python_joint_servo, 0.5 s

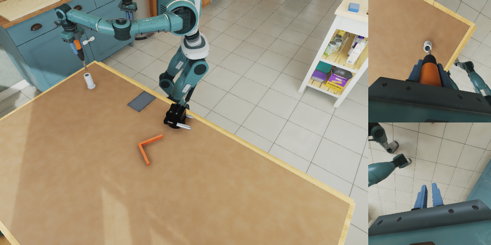R joints 59 72 -64 127 -99 93 -17, 349 -291 163, 0 0 -100, 94 -34 0, 13. L joints 93 21 -83 50 -93 98 -6, 617 196 262, 1 0 -100, -57 -82 0, 35. Torso joints 396. Base. Camera 206 1409 1019, -9 -63 -77, -99 14 0
right.servo_j([1.036, 1.253, -1.121, 2.214, -1.733, 1.618, -0.305])
right.gripper.move(0.013)
left.servo_j([1.622, 0.369, -1.447, 0.875, -1.627, 1.706, -0.106])
left.gripper.move(0.035)
torso.move(0.396)
base.move(0.000, 0.000, 0.000)

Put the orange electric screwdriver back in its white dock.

right.servo_j([1.036, 1.254, -1.121, 2.216, -1.733, 1.617, -0.305])
left.servo_j([1.532, 0.372, -1.470, 0.849, -1.657, 1.608, -0.130])
left.gripper.move(0.026)
